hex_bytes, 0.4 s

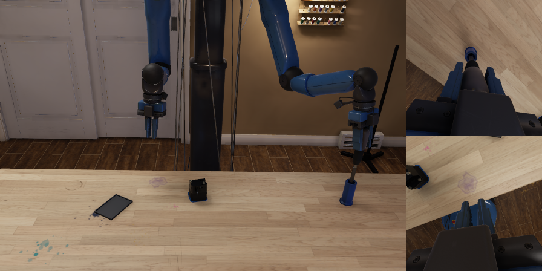R -173 681 1246, -3 98 -21, -98 1 19, 14. L 552 632 1115, 11 97 -20, -84 -2 -55, 37. Base. Camera 877, 1 48 88, 100 -3 0

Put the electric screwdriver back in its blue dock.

800800800800800800D9E7897F19FE800800800FFF800800800
